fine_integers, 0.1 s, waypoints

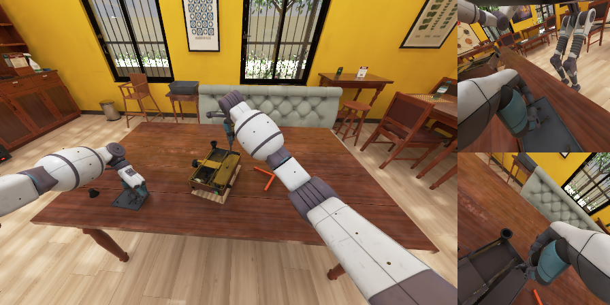R 911 -12 213, -7 -10 -99, 100 0 -7, 22, tips 22 31 152, 33 75 154, 8 73 154. L 665 446 19, -27 0 -96, 31 95 -9, 2, tips 24 -42 133, 27 -74 136, 9 -55 92. Base. Head 0 38. Camera 216 0 664, 79 0 -62, 0 -100 0
91146,-1171,21317,21955,22100,-1821,2241,2177,3128,15219,3322,7485,15384,843,7333,15352,66529,44643,1853,-4643,-28343,697,182,2385,-4221,13282,2659,-7432,13553,897,-5454,9232,0,0,0,4,6635

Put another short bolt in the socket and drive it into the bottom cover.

91106,-1058,23449,22008,22132,-1731,688,2693,5225,14613,3047,6039,14856,908,6883,15157,65979,44893,804,-4797,-28317,692,158,2376,-4198,13293,2646,-7439,13558,896,-5459,9248,0,16,7,-19,6661
